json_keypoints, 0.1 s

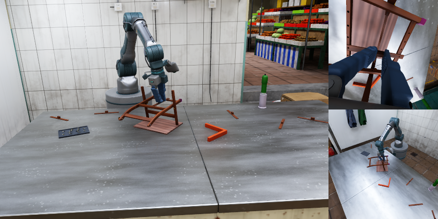R 574 234 140, -16 12 -98, -81 56 20, 17. Base. Camera 1906 202 534, -95 3 -32, 4 100 -3
{"arm": {"points": [593.8, 218.7, 257.9, 589.1, 223.5, 136.7, 559.6, 243.9, 144.2]}, "base": [0.0, 0.0, 0.000]}

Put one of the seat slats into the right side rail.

{"arm": {"points": [593.7, 218.9, 256.4, 595.0, 219.5, 133.7, 553.3, 248.2, 144.3]}}
